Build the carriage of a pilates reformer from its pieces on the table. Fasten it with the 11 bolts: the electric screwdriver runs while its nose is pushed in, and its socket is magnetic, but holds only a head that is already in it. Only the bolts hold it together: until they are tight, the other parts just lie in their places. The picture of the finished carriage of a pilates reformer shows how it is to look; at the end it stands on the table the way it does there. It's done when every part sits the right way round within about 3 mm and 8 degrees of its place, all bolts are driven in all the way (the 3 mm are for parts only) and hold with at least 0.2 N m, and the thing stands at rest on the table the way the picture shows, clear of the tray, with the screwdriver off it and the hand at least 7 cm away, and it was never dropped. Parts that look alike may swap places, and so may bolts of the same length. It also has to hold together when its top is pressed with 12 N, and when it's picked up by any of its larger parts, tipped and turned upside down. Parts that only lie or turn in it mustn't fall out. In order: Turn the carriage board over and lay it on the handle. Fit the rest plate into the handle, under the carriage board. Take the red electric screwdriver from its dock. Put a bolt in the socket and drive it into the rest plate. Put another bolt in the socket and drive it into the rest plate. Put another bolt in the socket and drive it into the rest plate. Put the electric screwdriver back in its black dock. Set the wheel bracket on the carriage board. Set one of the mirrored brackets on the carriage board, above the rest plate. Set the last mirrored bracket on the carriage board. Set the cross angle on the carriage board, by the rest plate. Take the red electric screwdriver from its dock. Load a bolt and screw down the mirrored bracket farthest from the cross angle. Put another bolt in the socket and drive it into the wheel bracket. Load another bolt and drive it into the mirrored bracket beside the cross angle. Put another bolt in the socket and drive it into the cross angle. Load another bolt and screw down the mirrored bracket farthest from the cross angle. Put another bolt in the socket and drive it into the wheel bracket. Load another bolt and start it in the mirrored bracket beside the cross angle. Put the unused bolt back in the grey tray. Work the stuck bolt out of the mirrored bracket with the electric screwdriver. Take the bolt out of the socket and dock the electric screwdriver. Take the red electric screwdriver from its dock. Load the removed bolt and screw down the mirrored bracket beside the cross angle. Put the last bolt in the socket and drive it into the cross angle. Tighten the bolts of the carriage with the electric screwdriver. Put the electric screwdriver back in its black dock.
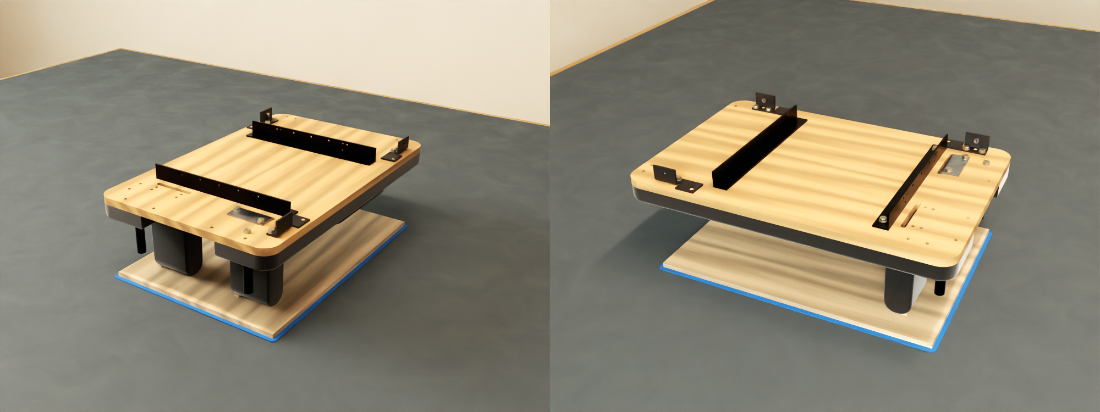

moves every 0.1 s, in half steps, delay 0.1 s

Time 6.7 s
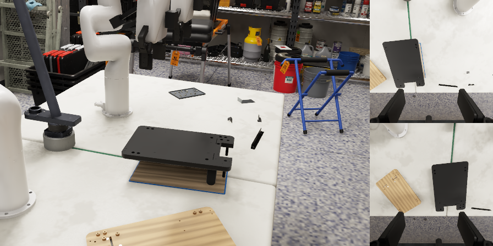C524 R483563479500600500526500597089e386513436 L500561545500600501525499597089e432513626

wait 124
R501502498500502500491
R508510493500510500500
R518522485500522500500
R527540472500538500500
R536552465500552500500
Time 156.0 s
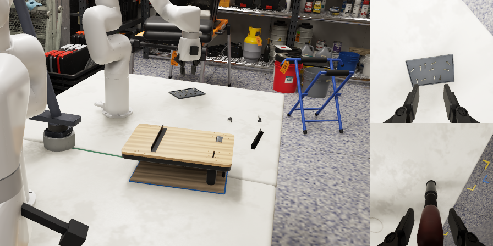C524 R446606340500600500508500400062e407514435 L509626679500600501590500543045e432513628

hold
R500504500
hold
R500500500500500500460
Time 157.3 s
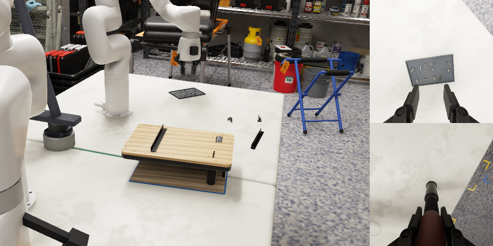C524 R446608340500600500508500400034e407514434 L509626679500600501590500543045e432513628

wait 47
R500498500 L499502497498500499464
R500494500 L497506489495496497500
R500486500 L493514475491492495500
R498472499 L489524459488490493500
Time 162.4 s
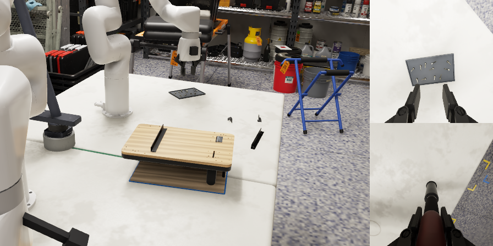C524 R446607340500600500508500400034e407514435 L508627677502600498589499546028e430514629

R499458497 L486534448484488491500
R499440497 L482542446483486490500e473508519
R501428498 L483544453483486490500
R503414499 L485544462486490492500
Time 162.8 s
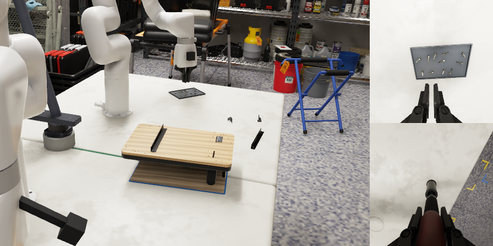C524 R446596340500600500508500400034e404513437 L505635666509599486584500554008e425515632

R501410503 L492536477493496496500
R501414503 L496526491497498498500
R499426502 L499518497
R499448502 L499510502
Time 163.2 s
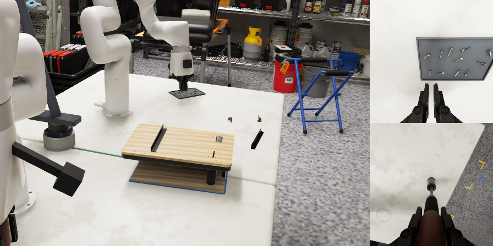C524 R446580340500600500508500400034e402513438 L504641663512598483583500556008e428515633

R499462497
R499482497
hold
R500498500
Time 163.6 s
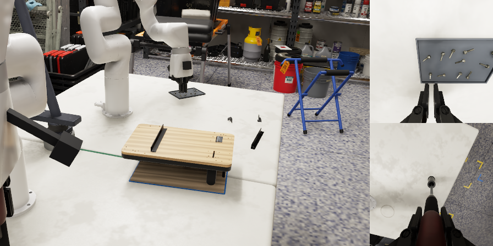C524 R446574340500600500508500400034e403513438 L504642663512598483583500556008e429515633

hold
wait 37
L498504499500502500500
L497510498500506500500
L495516497500512500500
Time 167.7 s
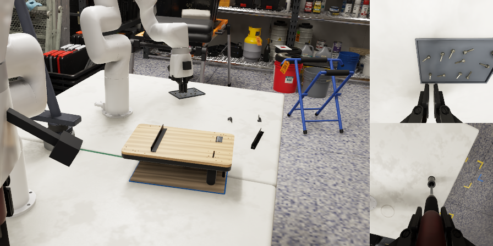C524 R446574340500600500508500400034e403513438 L504643663511598483584500554008e429515634

L494520499500514500500
L496520500500512500500
L498518499
L501514498
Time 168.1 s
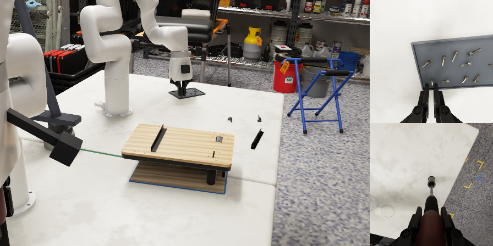C524 R446574340500600500508500400034e403513438 L503647663510598482588500548008e432516636

L499508497
hold
L498506499
L498506499500500500495
hold
